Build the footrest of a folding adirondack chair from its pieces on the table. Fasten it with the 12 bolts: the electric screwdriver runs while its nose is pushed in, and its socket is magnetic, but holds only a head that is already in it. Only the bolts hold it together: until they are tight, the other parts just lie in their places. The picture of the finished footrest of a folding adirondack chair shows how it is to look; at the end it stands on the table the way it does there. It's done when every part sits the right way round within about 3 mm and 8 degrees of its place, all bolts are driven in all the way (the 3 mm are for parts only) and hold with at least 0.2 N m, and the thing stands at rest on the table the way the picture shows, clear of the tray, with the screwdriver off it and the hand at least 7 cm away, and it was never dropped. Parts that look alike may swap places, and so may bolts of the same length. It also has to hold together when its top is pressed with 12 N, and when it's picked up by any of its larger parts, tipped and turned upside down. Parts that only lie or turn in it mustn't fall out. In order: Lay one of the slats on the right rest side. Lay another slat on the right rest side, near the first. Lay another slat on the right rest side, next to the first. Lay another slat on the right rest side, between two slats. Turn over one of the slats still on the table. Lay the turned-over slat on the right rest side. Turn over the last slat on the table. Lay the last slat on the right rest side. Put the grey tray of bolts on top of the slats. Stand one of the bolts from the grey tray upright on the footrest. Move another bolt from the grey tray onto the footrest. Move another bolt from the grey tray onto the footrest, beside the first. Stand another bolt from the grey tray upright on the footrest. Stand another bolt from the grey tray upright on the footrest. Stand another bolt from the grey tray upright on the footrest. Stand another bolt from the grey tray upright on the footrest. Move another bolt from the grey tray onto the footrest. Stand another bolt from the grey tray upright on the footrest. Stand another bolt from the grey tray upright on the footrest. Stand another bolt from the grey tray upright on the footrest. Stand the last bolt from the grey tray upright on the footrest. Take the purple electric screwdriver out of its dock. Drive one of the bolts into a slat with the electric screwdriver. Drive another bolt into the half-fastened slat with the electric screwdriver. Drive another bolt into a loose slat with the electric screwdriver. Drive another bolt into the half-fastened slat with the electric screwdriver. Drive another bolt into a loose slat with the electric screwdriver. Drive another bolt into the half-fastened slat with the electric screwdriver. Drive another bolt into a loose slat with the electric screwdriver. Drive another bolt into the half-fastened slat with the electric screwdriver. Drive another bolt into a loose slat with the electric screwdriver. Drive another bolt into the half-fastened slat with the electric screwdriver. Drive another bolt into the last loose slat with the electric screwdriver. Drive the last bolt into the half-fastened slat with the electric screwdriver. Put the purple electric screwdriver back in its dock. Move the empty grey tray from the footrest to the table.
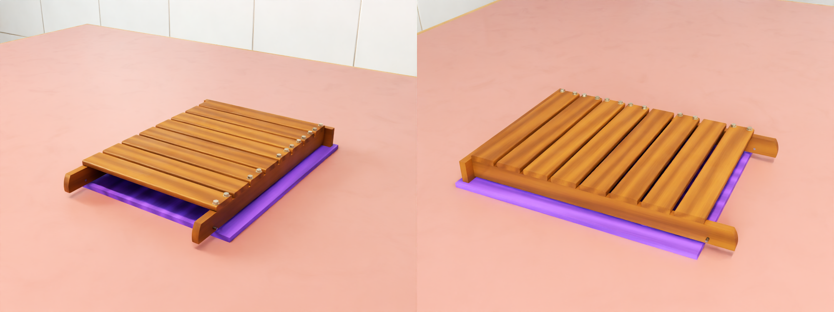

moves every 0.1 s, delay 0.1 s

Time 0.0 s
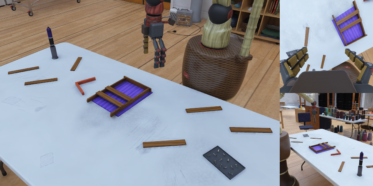C536 R515626490501600499465501594132e579505554

R501498502
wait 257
R501499501500500500460
R502504497500501500460
R504512491500502500460
R506521482500503500500
R508528475499504500460
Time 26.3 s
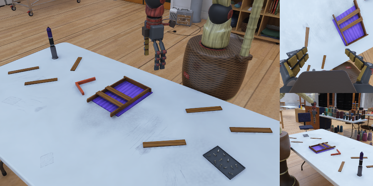C536 R516630487501600500467500594128e577508550

R510534473499504500460
R511536473499505501460
R511536473499505501460
R511535472499505500460
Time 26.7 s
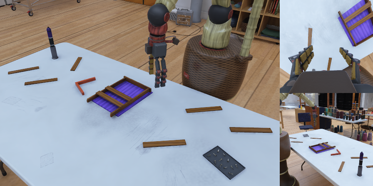C536 R520646474501600500474500596091e573516538

R510535471499505500460
R510536471499505500465
R511537471499505500500
R510537471498505501500
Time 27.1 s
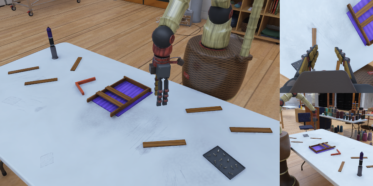C536 R524662461501600500481500598056e570528525

R510537471498505501500
R510536473499505500500
R510536476499505500500
R509534479498504501500
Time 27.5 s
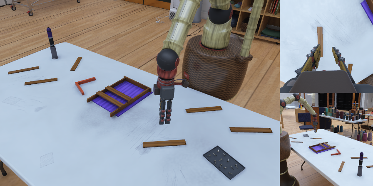C536 R528679448501600500489500599044e568541513

R507527486498503501500
R504518494
R502509499
hold
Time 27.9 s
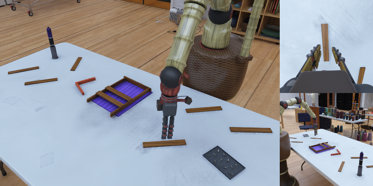C536 R530690442500600499492501600044e568547509

hold
hold
hold
hold
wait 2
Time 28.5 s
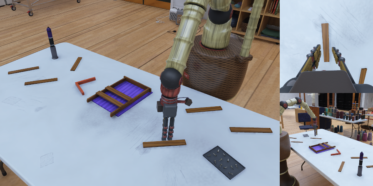C536 R530691442500600498492502600044e568548509

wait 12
R500501501
R500510500
R500519500
R500522500
R500518500500500500500
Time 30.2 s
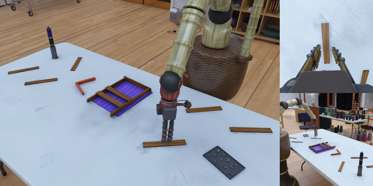C536 R530697442500600498492502600044e566554506

R500513500
R501508501
R501505502
R501502501
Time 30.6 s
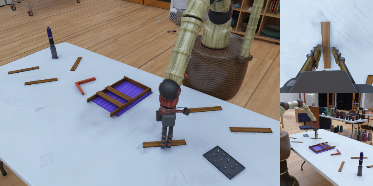C536 R530703441500600499492501600044e565557505

hold
hold
R500498501500500500484
hold
R501498502
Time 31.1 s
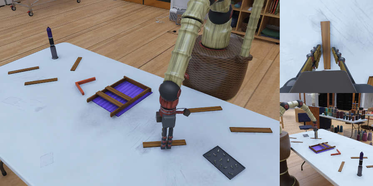C536 R530704441500600499492501600044e565558505

hold
hold
hold
R500498501500500500495
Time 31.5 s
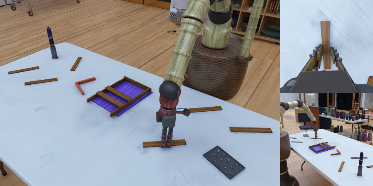C536 R530704441500600499492501600031e565558505

hold
hold
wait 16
R501497501
R501490501
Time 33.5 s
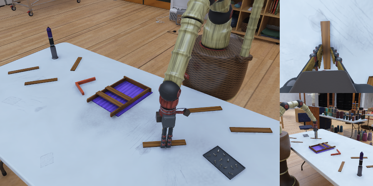C536 R530704441500600499492501600030e565558505

R500481501
R498470506500501500500
R496464513500502500500
R490466525500505500500
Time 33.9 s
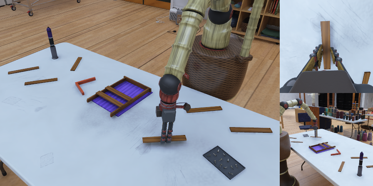C536 R529693444500600498494502600030e567549509

R484473537500508499500
R479483545500510499500
R477490549501511500500
R478495551501511500500
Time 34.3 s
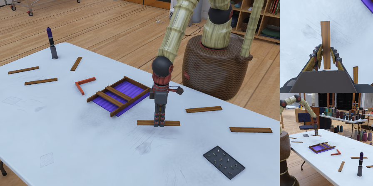C536 R521685462501600498508502600030e563539520

R479497549501511500500
R479499550501511500500
R477500550501511501500
R478500550501511500500
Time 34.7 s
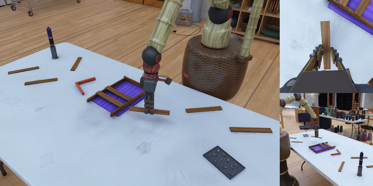C536 R512685480501600498522502597030e558535529

R479499550501512500500
R478498550501512501500
R478497551501511501500
R478497552500511500500
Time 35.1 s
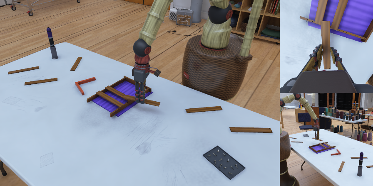C536 R503686502500600498539502592030e553532540

R478497552500511500500
R478499553501511500500
R477500553501511500500
R478501551501511501500
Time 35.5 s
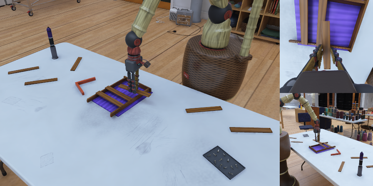C536 R493685524500600498554502584030e547531552

R479503547501510501500
R484507536501508501500
R490510525501505500500
R496511513501503500500
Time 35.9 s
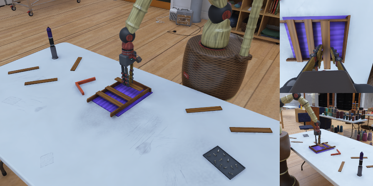C536 R484689543500600498565502576030e540533563

R499510505
R501505501
R501500500
hold
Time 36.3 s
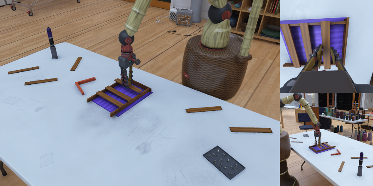C536 R484692544500600499566501575030e538535564

hold
hold
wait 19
R500500500
R499504499
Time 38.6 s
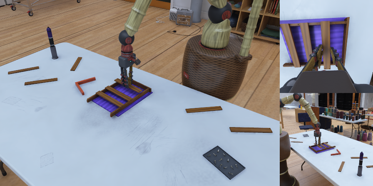C536 R484692544500600499566501575030e538535563

R498507499
R498507499500500501500
R499504499
R500502500
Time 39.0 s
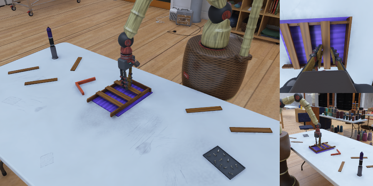C536 R483695543500600499566501575030e536537563

R501501501
hold
hold
hold
hold
